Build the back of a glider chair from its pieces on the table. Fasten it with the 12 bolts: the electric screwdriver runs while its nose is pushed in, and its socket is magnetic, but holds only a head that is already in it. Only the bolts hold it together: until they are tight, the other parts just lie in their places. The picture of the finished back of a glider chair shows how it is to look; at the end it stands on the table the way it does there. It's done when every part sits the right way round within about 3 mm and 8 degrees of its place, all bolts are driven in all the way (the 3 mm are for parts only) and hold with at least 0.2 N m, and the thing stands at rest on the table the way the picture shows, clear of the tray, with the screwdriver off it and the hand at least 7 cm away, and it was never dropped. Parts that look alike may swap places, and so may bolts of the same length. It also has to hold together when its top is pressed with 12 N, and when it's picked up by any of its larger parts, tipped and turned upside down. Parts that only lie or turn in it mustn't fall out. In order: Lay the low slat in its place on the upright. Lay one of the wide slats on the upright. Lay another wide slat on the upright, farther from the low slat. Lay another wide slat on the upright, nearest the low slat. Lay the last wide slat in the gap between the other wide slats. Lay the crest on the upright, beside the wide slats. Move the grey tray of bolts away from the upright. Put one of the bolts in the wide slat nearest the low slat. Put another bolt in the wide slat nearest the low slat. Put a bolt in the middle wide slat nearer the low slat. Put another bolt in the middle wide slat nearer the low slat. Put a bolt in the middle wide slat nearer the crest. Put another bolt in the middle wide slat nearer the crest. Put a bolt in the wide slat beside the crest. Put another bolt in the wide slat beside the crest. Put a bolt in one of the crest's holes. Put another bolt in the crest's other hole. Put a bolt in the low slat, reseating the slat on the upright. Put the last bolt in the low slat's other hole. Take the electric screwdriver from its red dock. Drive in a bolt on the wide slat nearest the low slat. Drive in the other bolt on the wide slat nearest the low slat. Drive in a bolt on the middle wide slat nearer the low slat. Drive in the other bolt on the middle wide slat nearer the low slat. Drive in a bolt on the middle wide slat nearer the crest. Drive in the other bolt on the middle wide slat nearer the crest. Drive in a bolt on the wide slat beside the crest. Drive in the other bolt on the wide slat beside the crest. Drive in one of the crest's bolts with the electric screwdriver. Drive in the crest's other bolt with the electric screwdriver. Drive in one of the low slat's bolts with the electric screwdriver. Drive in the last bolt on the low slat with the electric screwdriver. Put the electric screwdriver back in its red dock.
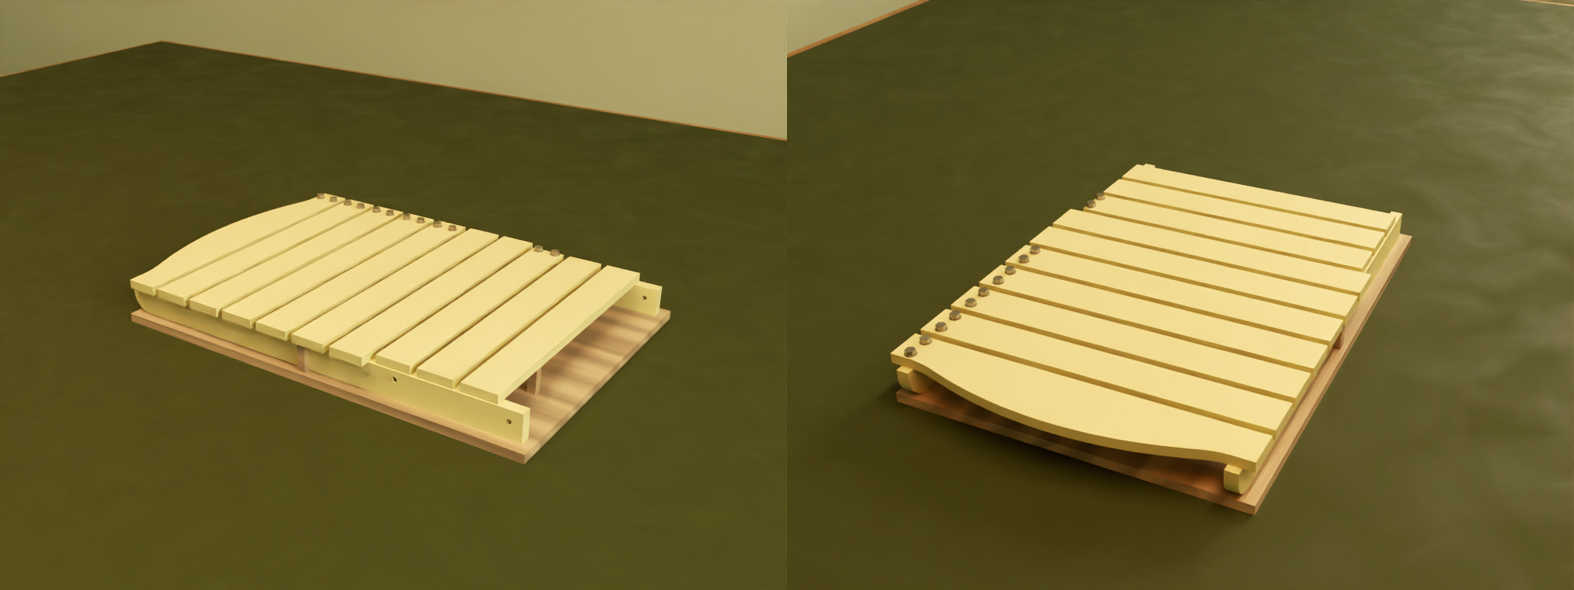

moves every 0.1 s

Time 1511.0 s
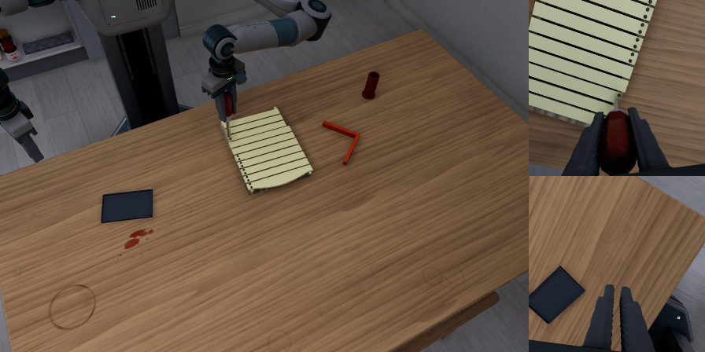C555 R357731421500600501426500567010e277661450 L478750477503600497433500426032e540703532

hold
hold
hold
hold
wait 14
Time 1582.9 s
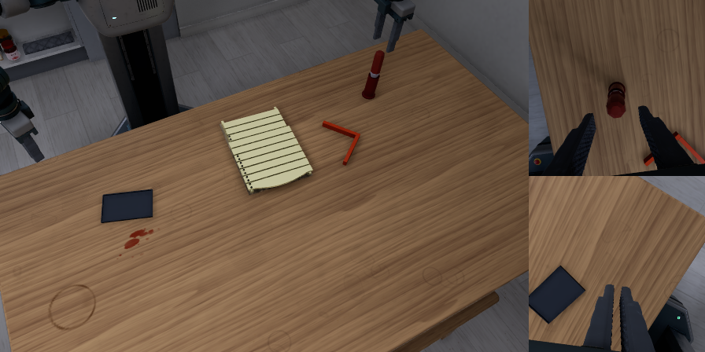C555 R358731421500600501426500567010e277662450 L601726535504600503547501412060e557683604

done
